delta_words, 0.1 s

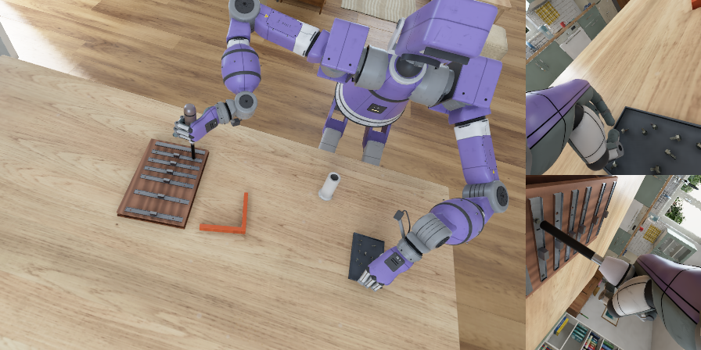R -171 743 689, -96 14 23, -22 10 -97, 0, tips 36 63 103, 20 36 70, 5 35 69, -9 32 64. L 407 888 314, -7 100 -5, 79 9 60, 1, tips 18 -35 106, 18 -59 108, 6 -44 74, -10 -40 66. Base. Camera 902, 11 81 58, 99 -13 0

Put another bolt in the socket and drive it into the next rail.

R up 1 tipaway 0t499503498i501510486m500508489r500509488 L left 2 down 3 away 5 tipnear 1 cw 1 tipleft 1t500500500i500500500m500500500r500500500 B500500500
